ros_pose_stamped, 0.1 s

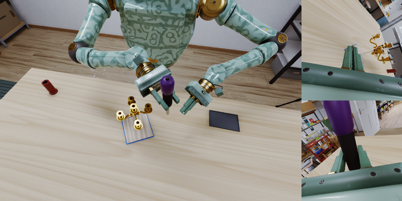R 575 138 326, 71 70 -7, 68 -71 -17, 29. L 486 202 155, 75 -51 -41, -23 -79 56, 2. Base. Camera 827 131 690, -56 -12 -82, -21 98 0
right_pose: {position: {x: 0.5752, y: 0.1382, z: 0.3259}, orientation: {x: -0.698, y: -0.217, z: -0.608, w: 0.310}}
right_gripper: {position: 0.0292}
left_pose: {position: {x: 0.4856, y: 0.2024, z: 0.1546}, orientation: {x: 0.840, y: 0.028, z: 0.438, w: 0.320}}
left_gripper: {position: 0.0018}
base: {forward: 0.0000, left: 0.0000, turn_left: 0.000}

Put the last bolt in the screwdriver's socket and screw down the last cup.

right_pose: {position: {x: 0.5750, y: 0.1380, z: 0.3266}, orientation: {x: -0.697, y: -0.217, z: -0.609, w: 0.310}}
right_gripper: {position: 0.0014}
left_pose: {position: {x: 0.5040, y: 0.1763, z: 0.1722}, orientation: {x: 0.786, y: -0.077, z: 0.563, w: 0.244}}
left_gripper: {position: 0.0029}
base: {forward: 0.0000, left: 0.0001, turn_left: 0.000}
